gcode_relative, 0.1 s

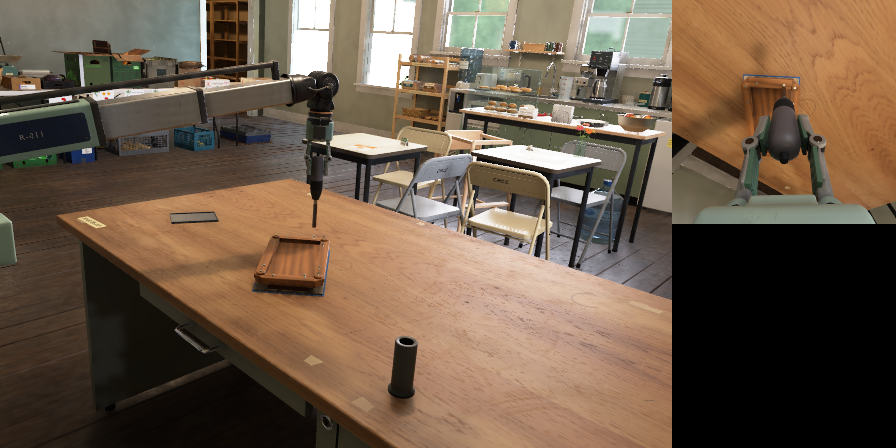R 895 -200 243, 0 0 -100, 74 -67 0, 34. Base. Camera -147 -1303 578, 68 66 -31, 71 -70 6

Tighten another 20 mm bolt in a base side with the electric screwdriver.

G91 G1 X0.2 Y0.2 Z-5.2 A0.0 B0.0 C0.0 S24.4
